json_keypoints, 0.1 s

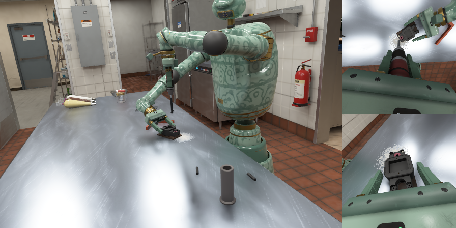R 486 37 36, -42 77 -48, 88 48 -1, 84. L 470 103 279, 1 0 -100, -29 -96 0, 34. Base. Camera 785 1241 480, -25 -93 -28, -96 28 -8
{"right": {"points": [536.3, -54.7, 94.2, 440.0, 12.7, 36.7, 531.7, 62.3, 35.8]}, "left": {"points": [468.9, 103.1, 399.5, 462.0, 77.4, 279.4, 477.4, 128.8, 279.5]}, "base": [0.0, 0.0, 0.000]}

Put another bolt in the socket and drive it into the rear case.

{"right": {"points": [544.4, -78.0, 118.1, 448.2, -9.9, 61.4, 541.1, 37.2, 56.2]}, "left": {"points": [469.5, 103.1, 400.9, 464.2, 82.3, 280.9, 476.6, 124.0, 281.0]}}
